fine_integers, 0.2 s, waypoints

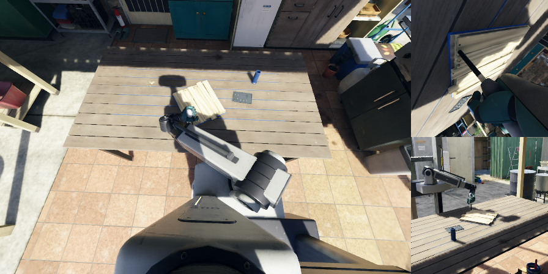R 445 221 133, 15 -97 -18, 85 22 -48, 0, tips 36 66 101, 19 31 74, 5 29 74, -8 26 68, -21 28 64. Base. Camera 9 175 883, 36 1 -93, 3 -100 0
44452,22127,13264,8729,17779,-13504,0,3635,6558,10124,1898,3148,7367,533,2882,7353,-790,2618,6842,-2053,2812,6429,0,0,0

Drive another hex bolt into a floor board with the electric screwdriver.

44516,22126,13398,8904,17710,-13328,0,3343,7108,9841,1946,3034,7148,535,2881,7343,-666,2803,5327,-1691,2805,5700,-1,-5,-2
